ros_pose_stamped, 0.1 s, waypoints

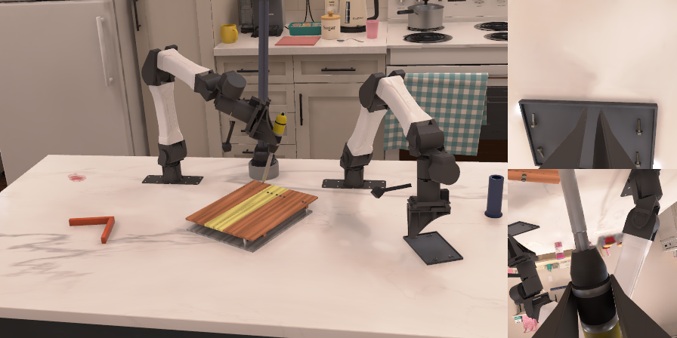R 219 78 963, -10 88 -47, -99 -11 0, 32. L 459 468 803, 21 3 -98, -97 -11 -21, 11. Camera 2036 417 1634, -90 -20 -38, -19 98 -6
right_pose: {position: {x: 0.2189, y: 0.0781, z: 0.9629}, orientation: {x: -0.638, y: 0.571, z: 0.386, w: 0.342}}
right_gripper: {position: 0.0318}
left_pose: {position: {x: 0.4588, y: 0.4681, z: 0.8027}, orientation: {x: -0.743, y: 0.661, z: -0.069, w: 0.081}}
left_gripper: {position: 0.0109}

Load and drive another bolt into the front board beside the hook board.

right_pose: {position: {x: 0.2149, y: 0.0774, z: 0.9569}, orientation: {x: -0.637, y: 0.574, z: 0.385, w: 0.341}}
right_gripper: {position: 0.0273}
left_pose: {position: {x: 0.4451, y: 0.4858, z: 0.7927}, orientation: {x: -0.783, y: 0.618, z: -0.034, w: 0.060}}
